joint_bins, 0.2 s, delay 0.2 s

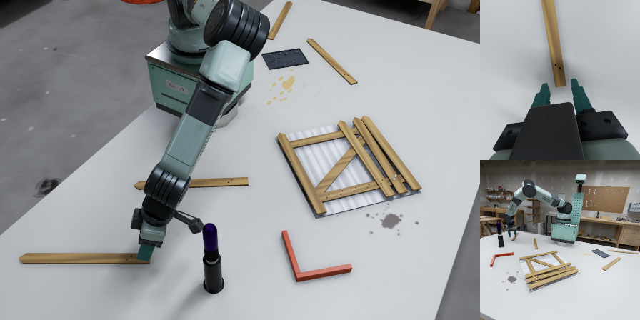R joints 36 67 -37 93 29 31 68, 187 -525 55, -28 -18 -94, -54 84 0, 44. Camera 680 -920 958, -36 59 -72, 85 52 0

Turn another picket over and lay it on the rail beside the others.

129 129 129 128 128 127 128 119
